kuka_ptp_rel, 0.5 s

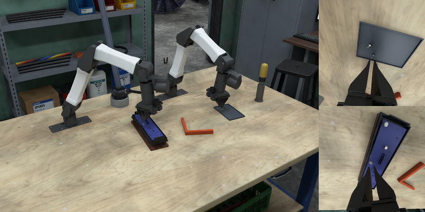R joints 42 26 81 67 90 21, 327 -41 83, 8 7 -99, -36 93 4, 11. L joints -14 16 105 66 86 -111, 362 407 39, -10 -9 -99, 99 -11 -9, 10. Camera 1456 -687 853, -74 48 -48, 54 84 0

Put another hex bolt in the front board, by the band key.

R: PTP_REL {A1 -0.08, A2 -0.26, A3 -1.38, A4 1.85, A5 -0.01, A6 -0.06}
L: GRIP(10.7)
